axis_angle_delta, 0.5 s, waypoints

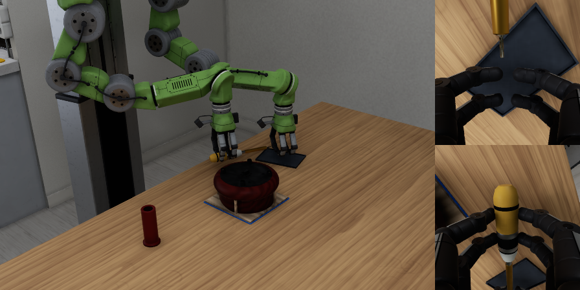R 377 48 64, 6 -3 -100, -77 63 -7, 22, tips 19 -20 145, 18 19 144, -18 19 145, -18 -19 145. L 505 212 26, 0 0 -100, -75 66 0, 10, tips 18 13 131, 18 -13 130, -18 -13 131, -18 13 131. Base. Camera 1258 -1321 883, -50 75 -43, 84 54 -4

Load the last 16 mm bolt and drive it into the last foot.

right position: 4.4 -4.4 5.9; rotation: -0.53 -0.52 0.66 19.3; gripper: 0.7; thumb: 0.0 2.7 -1.3; index: 0.1 -3.8 -2.2; middle: 0.0 -3.7 -2.1; ring: 0.0 3.9 -2.3
left position: 0.1 0.0 0.8; gripper: 1.1; thumb: 0.0 0.0 0.0; index: 0.0 -0.1 0.0; middle: 0.0 0.0 0.0; ring: 0.0 0.0 0.0
base: 0.0 0.0 0.0
